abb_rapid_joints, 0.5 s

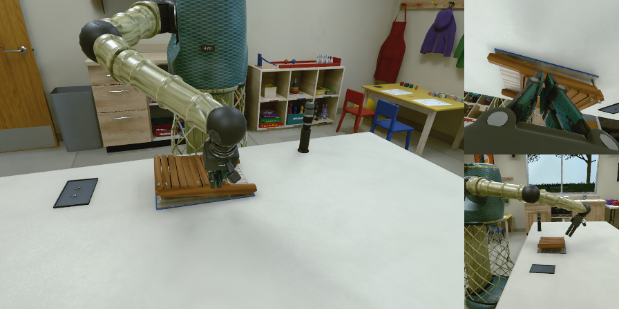R joints 84 12 76 63 111 97 -139, 783 17 104, -50 -10 -86, 16 -99 2, 6. Torso joints 716. Base. Camera 1463 4 517, -89 8 -45, 8 100 2
MoveAbsJ [83.9,12.2,75.6,63.1,111.2,97.4,-139.1], vmax, fine, tool0;
g_MoveTo 6.3;
Set_torso [715.7];
Set_base [0.0,0.0,0.0];

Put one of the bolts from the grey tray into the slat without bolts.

MoveAbsJ [82.6,11.7,75.3,62.0,110.4,96.0,-140.0], vmax, fine, tool0;
g_MoveTo 0.0;
